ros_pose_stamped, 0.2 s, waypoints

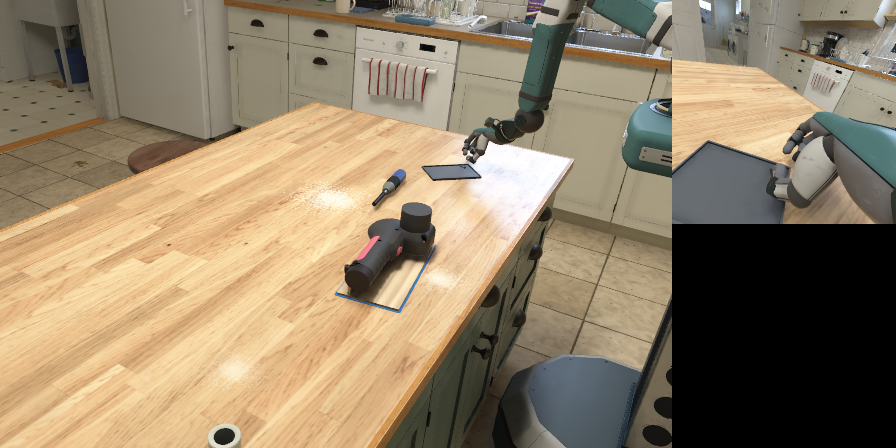R 569 -178 28, 42 24 -87, 60 -80 7, 9, tips 18 30 106, 18 64 108, 6 43 74. Base. Camera 78 1395 653, 45 -76 -47, -85 -52 4
pose: {position: {x: 0.5692, y: -0.1783, z: 0.0285}, orientation: {x: -0.916, y: -0.313, z: -0.246, w: 0.045}}
gripper: {position: 0.0092}
thumb: {thumb_x: 0.0175, thumb_y: 0.0295, thumb_z: 0.1064}
index: {index_x: 0.0179, index_y: 0.0641, index_z: 0.1075}
middle: {middle_x: 0.0062, middle_y: 0.0434, middle_z: 0.0740}
base: {forward: 0.0000, left: 0.0000, turn_left: 0.000}

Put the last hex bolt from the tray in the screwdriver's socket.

pose: {position: {x: 0.5710, y: -0.1713, z: 0.0194}, orientation: {x: -0.913, y: -0.267, z: -0.301, w: 0.061}}
gripper: {position: 0.0094}
thumb: {thumb_x: 0.0175, thumb_y: 0.0293, thumb_z: 0.1064}
index: {index_x: 0.0179, index_y: 0.0642, index_z: 0.1075}
middle: {middle_x: 0.0062, middle_y: 0.0435, middle_z: 0.0733}
